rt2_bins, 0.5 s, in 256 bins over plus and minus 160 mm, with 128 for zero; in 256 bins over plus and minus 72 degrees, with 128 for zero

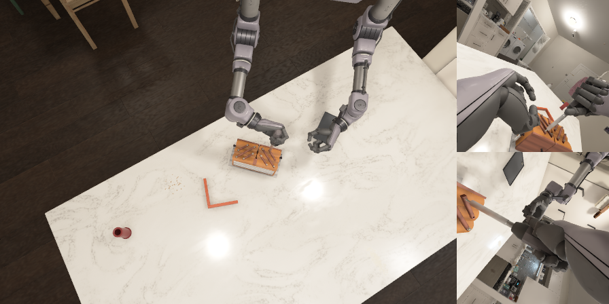R 508 -40 267, 84 47 -26, -50 86 -9, 0, tips 65 96 78, 20 33 76, 5 29 63, -10 28 59, -27 39 71. L 434 69 200, 25 -95 -21, -97 -24 -5, 1, tips 16 -35 108, 22 -58 110, 5 -44 74, -11 -40 66, -27 -38 60. Base. Camera 864 -172 1358, -28 -5 -96, -16 99 0

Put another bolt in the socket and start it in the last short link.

0 128 128 122 128 128 128 255 128 128 128 128 128 128 128 128 128 128 128 128 128 128 128 128 128 128 128 128 128 253 128 128 128 128 128 128 128 128 128 128 128 128 128 128 128 128 128 128
